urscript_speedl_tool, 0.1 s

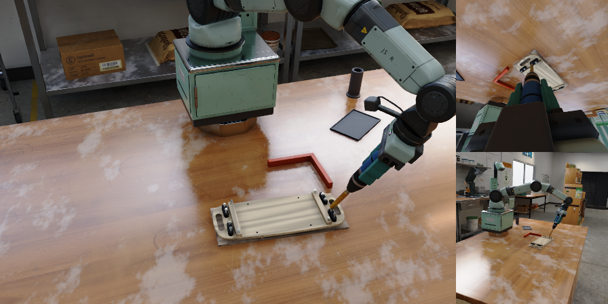R 298 608 762, -36 90 22, -36 9 -93, 36. Camera 1541, 0 59 81, 100 0 0

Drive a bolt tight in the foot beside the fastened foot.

speedl(in_tool([-0.053, -0.009, -0.028, -0.04, 0.30, -0.02]), a=5)
rq_move(182)
